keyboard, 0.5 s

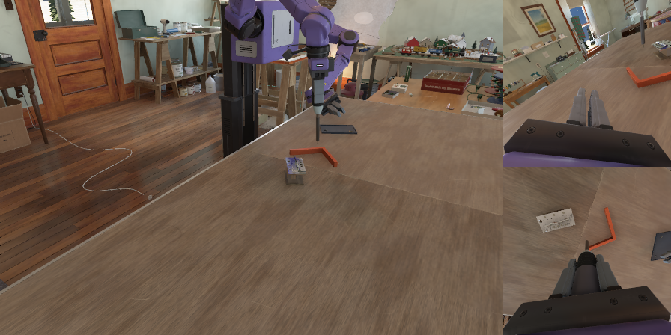R 202 282 1051, 9 99 6, 5 -6 100, 34. L 349 417 1332, 34 7 -94, -78 58 -24, 10. Base. Camera 524, 0 45 89, 100 0 0

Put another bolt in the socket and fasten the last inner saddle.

R> a39 f15 s80 k2 e8 j4 x33 L> d17 f6 w8 i12 q11 l11
